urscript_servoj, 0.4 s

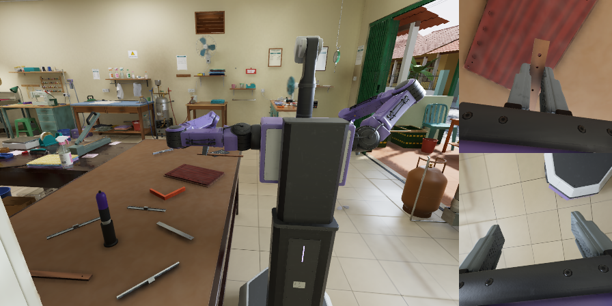R joints 155 46 13 112 -13 -101 56, 372 -331 176, -43 0 -90, 0 100 0, 94. L joints 112 95 72 118 36 122 66, 394 481 146, 0 22 -98, 100 -5 -1, 18. Torso joints 680. Base. Camera -859 206 581, 94 10 -33, 10 -100 0
servoj([2.7105, 0.7952, 0.2200, 1.9533, -0.2301, -1.7601, 0.9715]) # right
rq_move(0) # right
servoj([1.9526, 1.6645, 1.2515, 2.0528, 0.6293, 2.1266, 1.1553]) # left
rq_move(206) # left
set_torso([0.680])
set_base([0.000, 0.000, 0.0000])

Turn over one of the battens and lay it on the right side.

servoj([1.9500, 1.7967, 1.2736, 2.1578, 0.6542, 2.0155, 0.7028]) # left
rq_move(255) # left
set_base([0.000, 0.000, 0.0007])
